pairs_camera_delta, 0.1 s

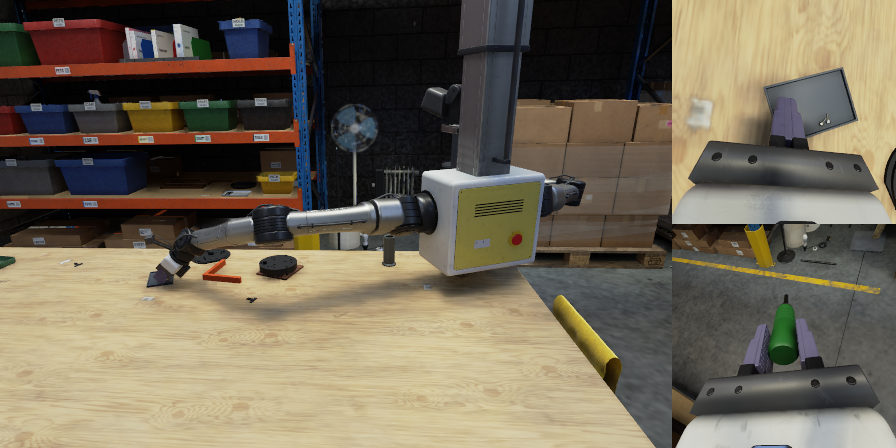R 550 -174 1924, -32 17 93, 93 -13 34, 30. L -557 169 1344, -69 65 31, 11 -32 94, 0. Base. Camera 583, -3 -95 -31

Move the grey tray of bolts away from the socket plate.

R: position x=+3 y=-1 z=-2 rotation rx=+0.3 ry=+0.0 rz=+0.0 grip=-30 | L: position x=+18 y=+15 z=-29 rotation rx=-1.4 ry=-0.1 rz=-5.2
